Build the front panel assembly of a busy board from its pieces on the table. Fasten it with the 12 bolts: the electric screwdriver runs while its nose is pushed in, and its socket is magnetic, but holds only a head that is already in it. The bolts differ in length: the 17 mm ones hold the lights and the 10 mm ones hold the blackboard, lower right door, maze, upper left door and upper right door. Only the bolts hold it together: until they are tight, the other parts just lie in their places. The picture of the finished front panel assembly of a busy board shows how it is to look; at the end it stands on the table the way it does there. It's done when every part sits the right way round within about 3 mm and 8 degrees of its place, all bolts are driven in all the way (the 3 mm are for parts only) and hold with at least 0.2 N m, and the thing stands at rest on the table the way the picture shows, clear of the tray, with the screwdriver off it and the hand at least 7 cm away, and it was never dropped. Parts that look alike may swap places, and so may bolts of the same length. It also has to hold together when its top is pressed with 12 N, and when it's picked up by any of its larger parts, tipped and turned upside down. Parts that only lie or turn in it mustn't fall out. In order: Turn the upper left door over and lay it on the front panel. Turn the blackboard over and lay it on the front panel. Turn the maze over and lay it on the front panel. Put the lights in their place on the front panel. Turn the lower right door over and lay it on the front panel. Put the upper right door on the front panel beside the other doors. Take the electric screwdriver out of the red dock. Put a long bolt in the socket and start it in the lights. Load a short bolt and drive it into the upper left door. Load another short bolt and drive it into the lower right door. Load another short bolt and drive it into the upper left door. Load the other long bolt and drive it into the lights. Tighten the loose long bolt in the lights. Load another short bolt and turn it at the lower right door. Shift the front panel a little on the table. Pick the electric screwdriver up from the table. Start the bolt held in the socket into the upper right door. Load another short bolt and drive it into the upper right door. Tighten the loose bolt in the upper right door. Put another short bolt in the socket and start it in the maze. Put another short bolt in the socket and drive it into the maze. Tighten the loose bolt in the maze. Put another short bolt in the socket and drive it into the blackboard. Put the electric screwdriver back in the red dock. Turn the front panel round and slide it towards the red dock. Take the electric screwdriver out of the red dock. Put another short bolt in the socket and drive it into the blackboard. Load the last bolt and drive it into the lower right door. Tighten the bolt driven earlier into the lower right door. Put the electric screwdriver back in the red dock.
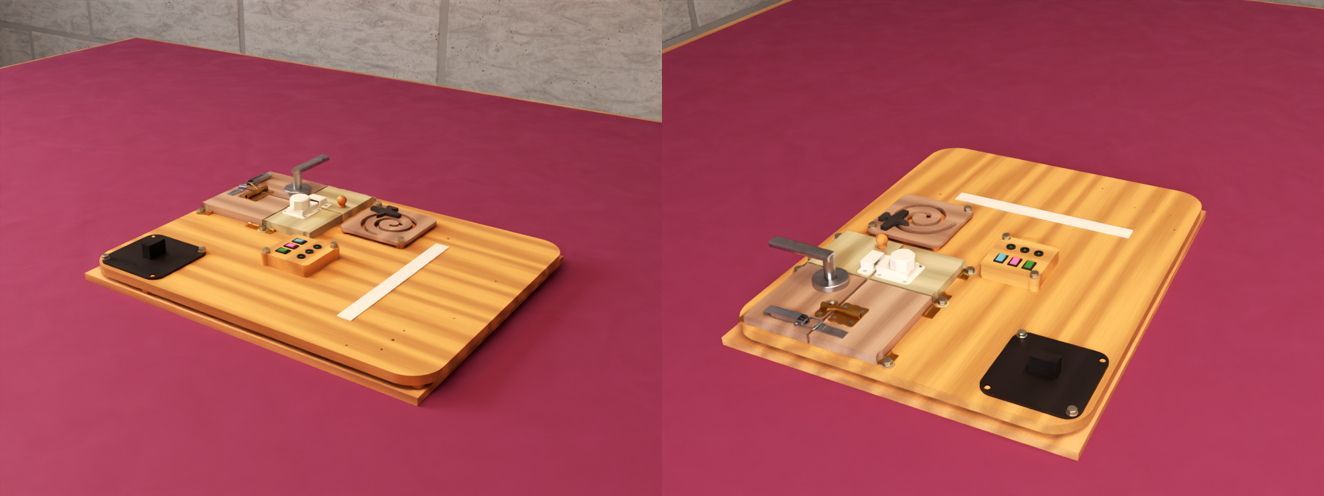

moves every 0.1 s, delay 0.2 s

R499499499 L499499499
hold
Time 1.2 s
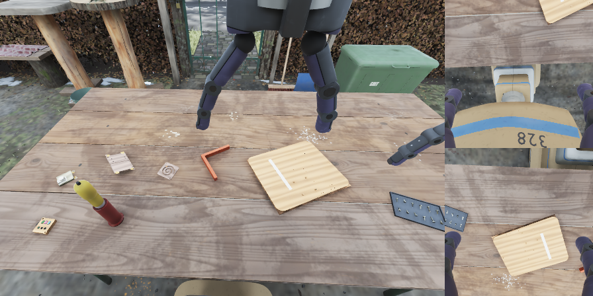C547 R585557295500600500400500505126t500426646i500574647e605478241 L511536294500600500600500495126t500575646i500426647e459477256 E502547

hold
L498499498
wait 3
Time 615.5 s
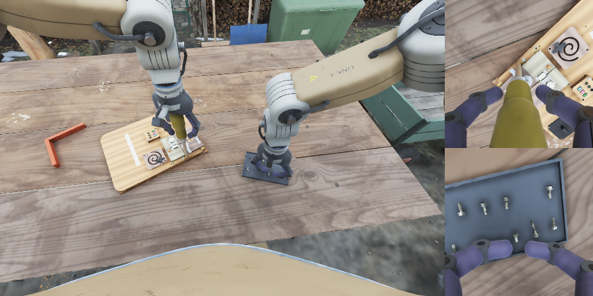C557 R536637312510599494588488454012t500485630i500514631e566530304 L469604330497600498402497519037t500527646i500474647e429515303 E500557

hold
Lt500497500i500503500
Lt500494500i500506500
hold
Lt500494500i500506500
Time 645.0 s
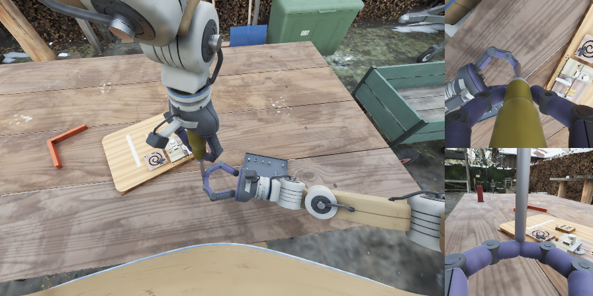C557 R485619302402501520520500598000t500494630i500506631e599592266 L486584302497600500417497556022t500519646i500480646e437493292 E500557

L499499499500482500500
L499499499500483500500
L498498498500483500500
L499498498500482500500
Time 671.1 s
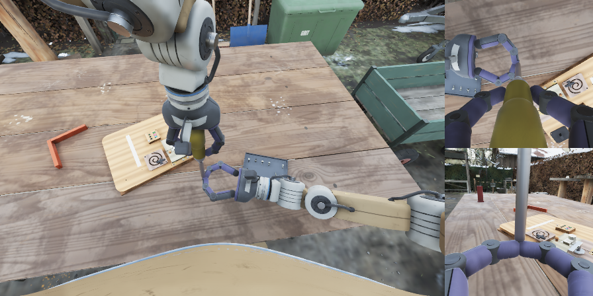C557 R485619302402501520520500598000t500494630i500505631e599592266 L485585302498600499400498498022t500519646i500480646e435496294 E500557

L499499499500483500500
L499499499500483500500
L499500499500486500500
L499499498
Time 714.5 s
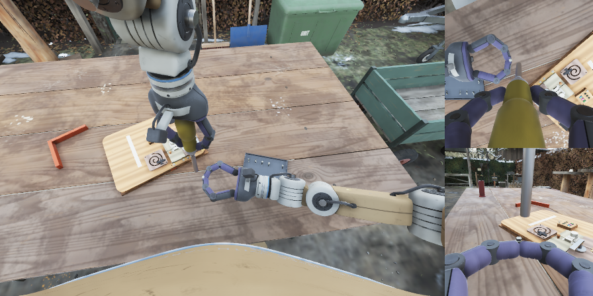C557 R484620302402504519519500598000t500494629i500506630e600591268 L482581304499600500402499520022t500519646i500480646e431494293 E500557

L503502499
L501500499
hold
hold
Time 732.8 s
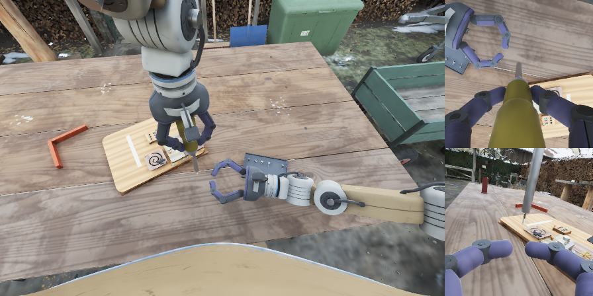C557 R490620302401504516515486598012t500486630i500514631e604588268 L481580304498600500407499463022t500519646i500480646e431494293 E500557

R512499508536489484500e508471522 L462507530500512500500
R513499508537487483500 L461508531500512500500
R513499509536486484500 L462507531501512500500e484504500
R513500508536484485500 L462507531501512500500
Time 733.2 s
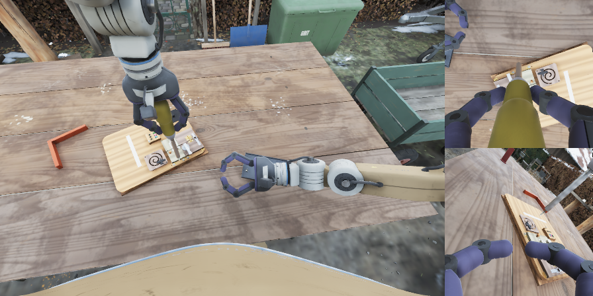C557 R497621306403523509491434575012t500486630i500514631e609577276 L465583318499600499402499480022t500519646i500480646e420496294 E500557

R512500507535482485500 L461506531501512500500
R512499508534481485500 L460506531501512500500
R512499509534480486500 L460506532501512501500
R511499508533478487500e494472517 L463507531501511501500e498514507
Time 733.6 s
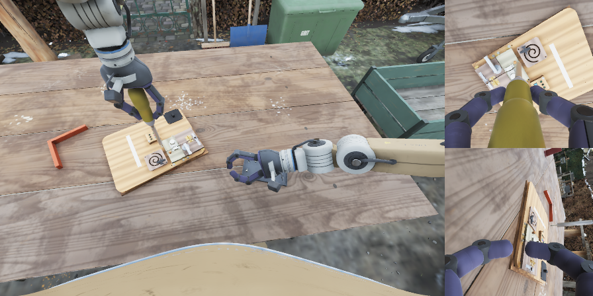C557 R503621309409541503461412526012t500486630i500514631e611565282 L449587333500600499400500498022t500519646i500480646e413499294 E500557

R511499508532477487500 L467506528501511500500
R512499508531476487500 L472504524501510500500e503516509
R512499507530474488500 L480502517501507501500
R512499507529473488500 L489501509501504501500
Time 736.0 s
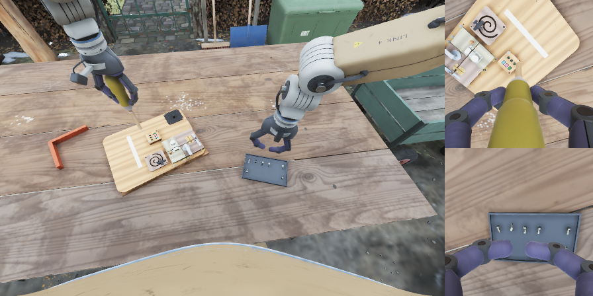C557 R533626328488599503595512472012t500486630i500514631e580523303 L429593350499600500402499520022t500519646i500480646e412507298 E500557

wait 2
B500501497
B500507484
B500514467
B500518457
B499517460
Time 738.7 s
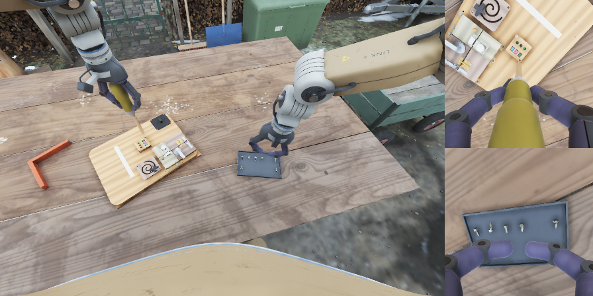C557 R533634328488599502595512472012t500486630i500514631e579528303 L429598350499600500402499520022t500519646i500480646e411511299 E500557

R501509499
L501498498
R500500499
hold
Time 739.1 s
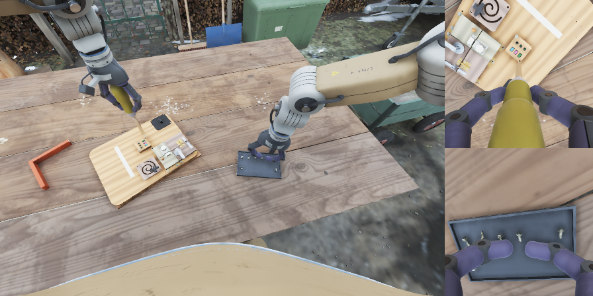C557 R533641328488599503595512472012t500486630i500514631e578535304 L429599350499600500402499520022t500519646i500480646e410512300 E500557

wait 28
L499499497
L499501497
L499501497
L500501498
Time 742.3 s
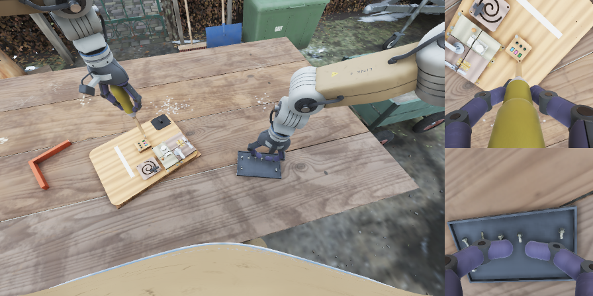C557 R533641328488599503595512472012t500486630i500514631e578536304 L429600350499600500402499520022t500519646i500480646e410512300 E500557

L500502498
L500502498
L500501498
L501500498
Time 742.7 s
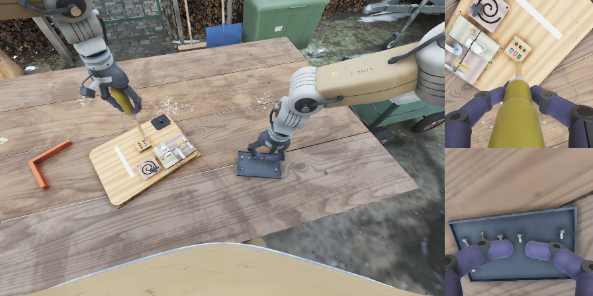C557 R533641328488599503595512472012t500486630i500514631e578536304 L429601350499600500402499520022t500519646i500480646e410513300 E500557

L501501498
L501501498
L500500498
L500500498
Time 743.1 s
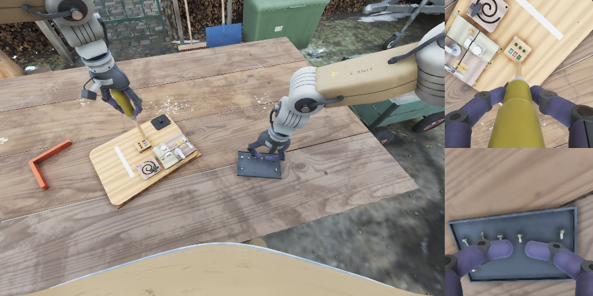C557 R533641328488599503595512472012t500486630i500514631e578536304 L429603350499600500402499520022t500519646i500480646e409514300 E500557

hold
hold
hold
hold
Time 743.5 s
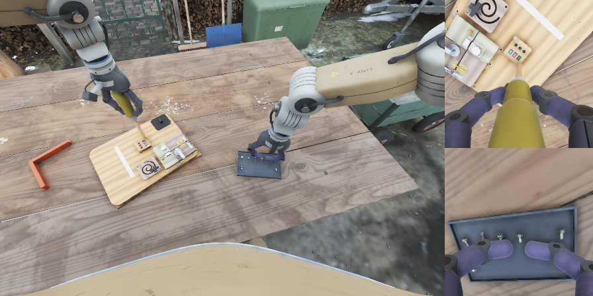C557 R533641328488599503595512472012t500486630i500514631e578536304 L428604349499600500402499520022t500519646i500480646e409515300 E500557

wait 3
L501498498
L501499499
hold
L500500499
L499499498
L499499497
L500499497
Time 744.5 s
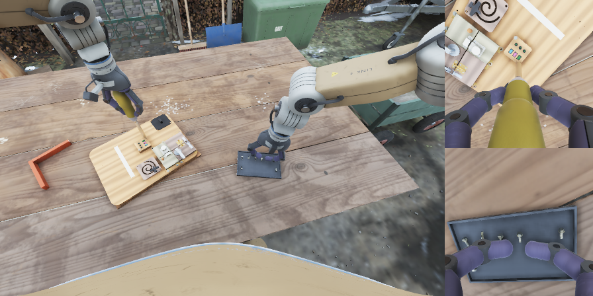C557 R533641328488599503595512472012t500486630i500514631e578536304 L429604350499600500402499520022t500519646i500480646e409515300 E500557

hold
L501499497
hold
L502499498
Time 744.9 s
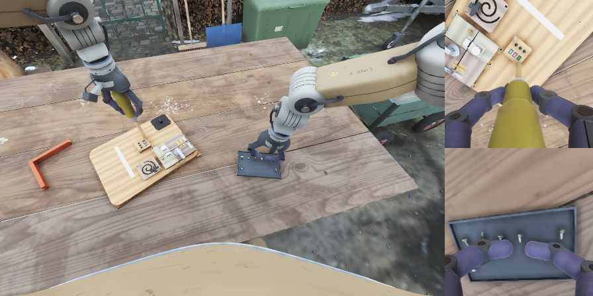C557 R533641328488599503595512472012t500486630i500514631e578536304 L428604350500600500402500520022t500519646i500480646e409515300 E500557

L501499499
hold
L500498499
hold
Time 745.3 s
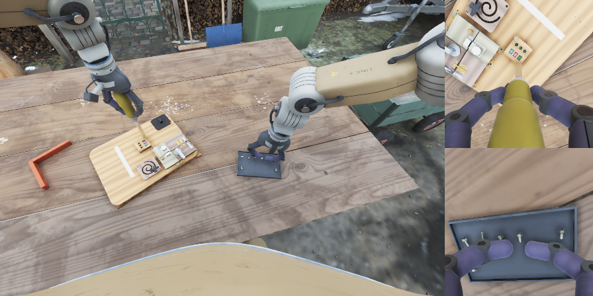C557 R533641328488599503595512472012t500486630i500514631e578536304 L429604350499600501402499520022t500519646i500480646e409515300 E500557

L500499498i500544471
hold
hold
hold
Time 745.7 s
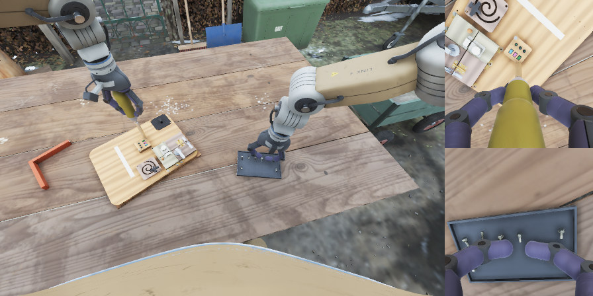C557 R533641328488599503595512472012t500486630i500514631e578536304 L429604350499600500402499520022t500519646i500480646e409515300 E500557

hold
hold
Le497525505
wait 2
L500500498i500544472
L501501498
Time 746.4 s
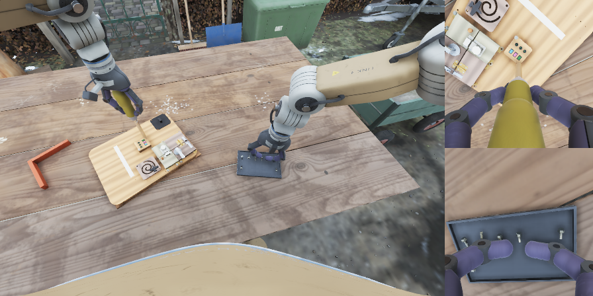C557 R533640328488599503595512472012t500486630i500514631e578535304 L429603350500600501402500520022t500519646i500481646e407520301 E500557

Le505498502
L500502498
L500502498
L500503498
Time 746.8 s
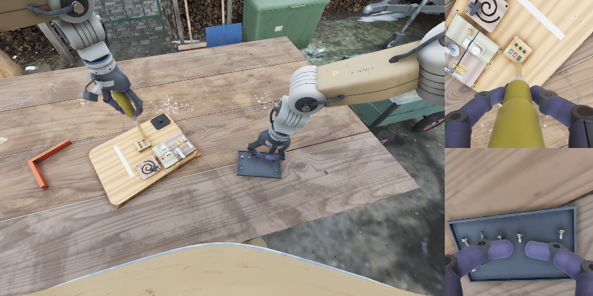C557 R533641328488599503595512472012t500486630i500514631e578536304 L429604350499600500402499520022t500519646i500481646e408520301 E500557

L500502498
L500502498t500470485
L500502498
hold
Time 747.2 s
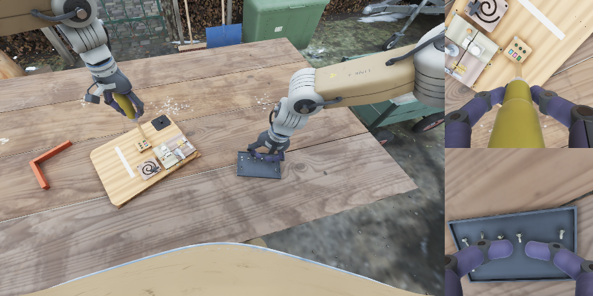C557 R533642328488599503595512472012t500486630i500514631e577536304 L429605350499600500402499520022t500519645i500480646e408521302 E500557

hold
hold
hold
hold
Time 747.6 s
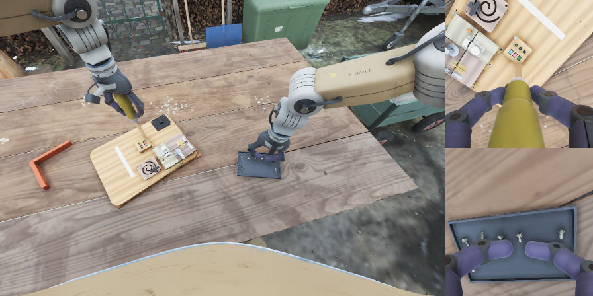C557 R533642329488599503595512472012t500486630i500514631e577536304 L429606350499600500402499520022t500519646i500480646e408521302 E500557

hold
hold
hold
hold
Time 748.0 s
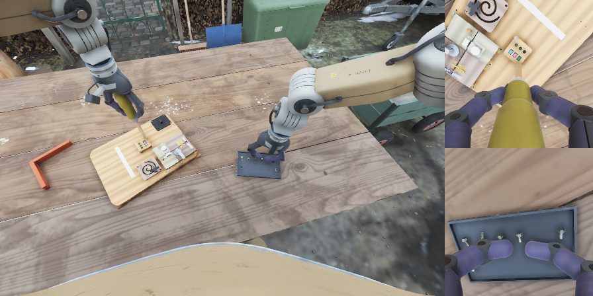C557 R533642329488599503595512472012t500486630i500514631e577536304 L429606350499600500402499520022t500519646i500480646e408521302 E500557

hold
L500500498
L500499498
L500498498
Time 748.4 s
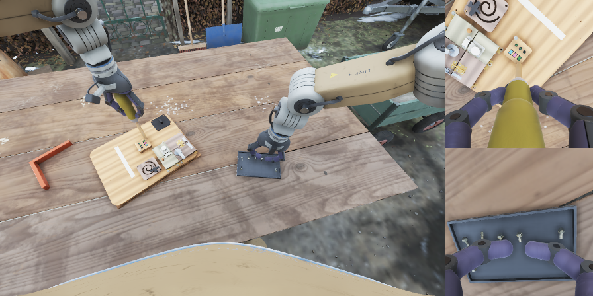C557 R533642328488599503595512472012t500486630i500514631e578536304 L429606350499600500402499520022t500519646i500480646e408521302 E500557

L500497498
hold
hold
hold
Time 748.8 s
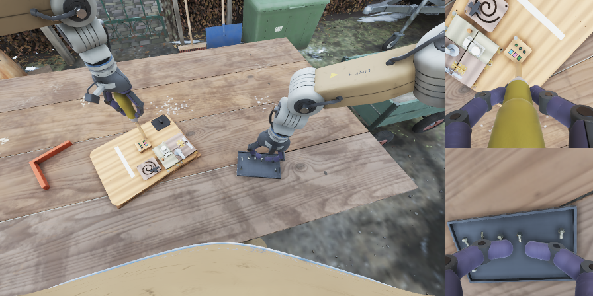C557 R533642328488599503595512472012t500486630i500514631e578536304 L429605350499600500402499520022t500519646i500480646e408521302 E500557

hold
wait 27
L500500498
L500503498
L500505498
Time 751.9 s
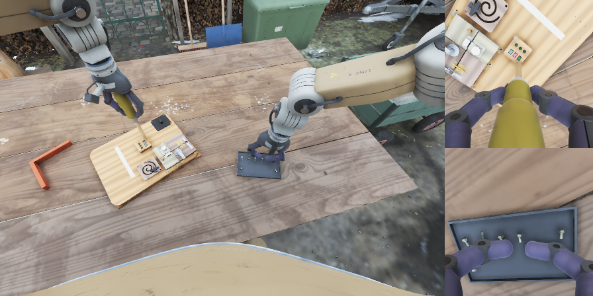C557 R533642328488599503595512472012t500486630i500514631e578536304 L429605350499600500402499520022t500519646i500480646e408521301 E500557

L500507498
L500508497
L500508497
L499510497t500469484i500543474
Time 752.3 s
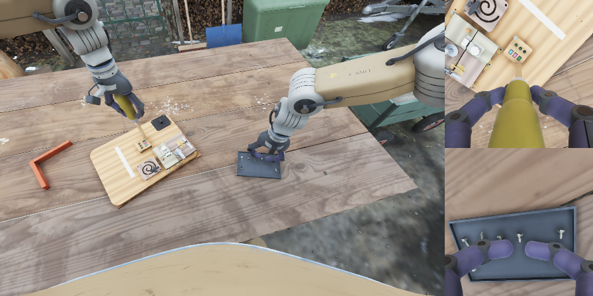C557 R533642329488599503595512472012t500486630i500514631e577536304 L428606350499600501402499520022t500519646i500480646e408521302 E500557

L499511497
L499511497
L499512497
hold
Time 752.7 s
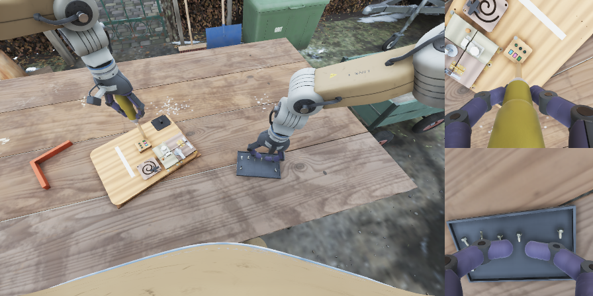C557 R533642329488599503595512472012t500486630i500514631e577537305 L428607350499600501402499519021t500518645i500480646e407522302 E500557

L499512497t500470484
hold
L499512497
hold
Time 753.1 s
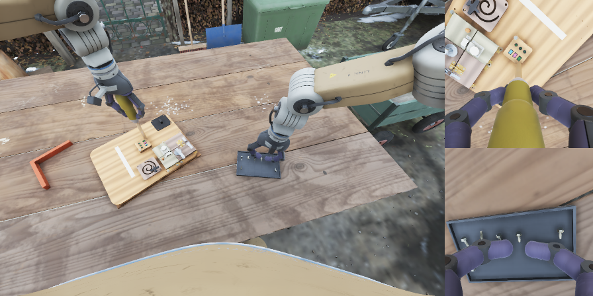C557 R533642329488599503595512472012t500486630i500514631e577537305 L428607351499600501402499519021t500518645i500480646e407522303 E500557

L499512497
hold
L499513497
hold
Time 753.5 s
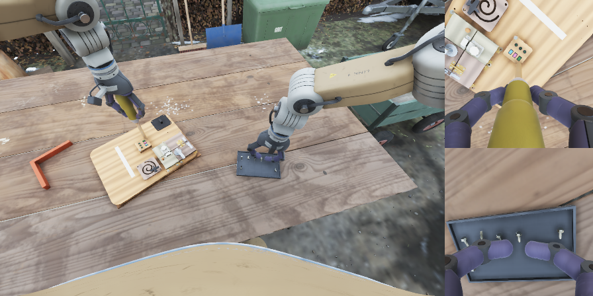C557 R533642329488599503595512472012t500486630i500514631e577537305 L428607351499600501402499519021t500518645i500480646e408522303 E500557

L499512497
hold
hold
hold
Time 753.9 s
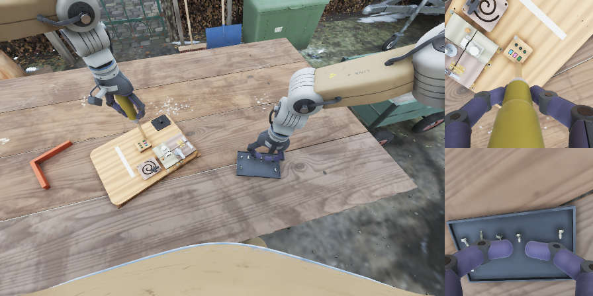C557 R533642329488599503595512472012t500486630i500514631e577537305 L428607351499600501402499519021t500518645i500480646e408522303 E500557

L499512496
hold
L499512497
hold
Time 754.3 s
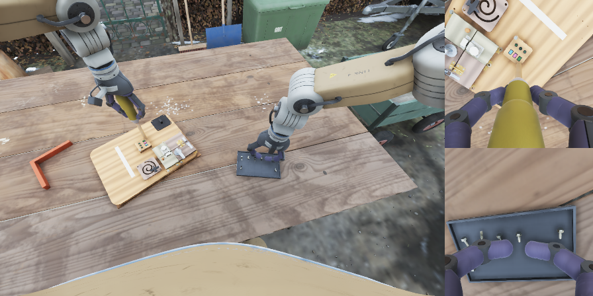C557 R533642329488599503595512472012t500486630i500514631e577537305 L428607351499600501402499519021t500518645i500480646e408522303 E500557

L499513497
hold
hold
hold
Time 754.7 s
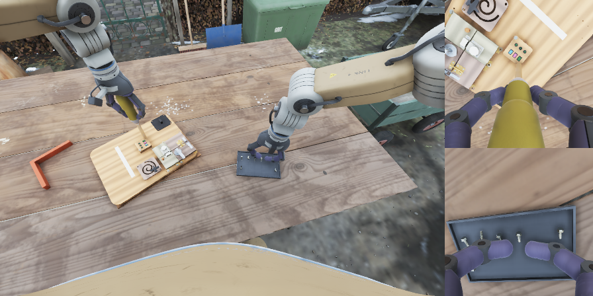C557 R533642329488599503595512472012t500486630i500514631e577537305 L428608351499600501402499519021t500518645i500480646e408523303 E500557

hold
hold
hold
hold
